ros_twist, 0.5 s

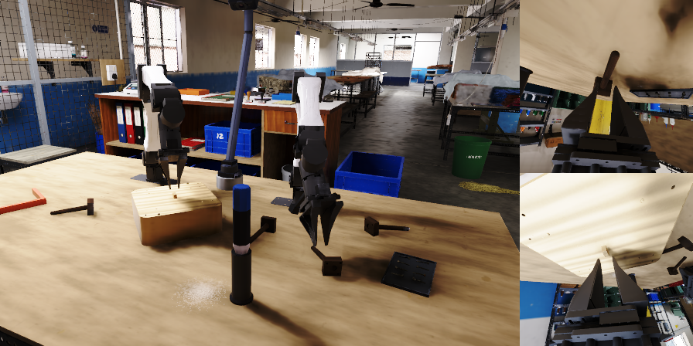R 344 5 875, 31 29 -91, -66 75 1, 20. L 363 437 804, 54 41 -74, -61 80 0, 26. Camera 1135 604 1220, -88 -37 -30, -39 92 2

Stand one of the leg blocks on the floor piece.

right_twist: {linear: {x: 0.000, y: 0.000, z: 0.000}, angular: {x: 0.00, y: 0.00, z: 0.00}}
right_gripper: {position: 0.021}
left_twist: {linear: {x: 0.002, y: -0.001, z: -0.017}, angular: {x: 0.01, y: -0.01, z: -0.03}}
left_gripper: {position: 0.024}
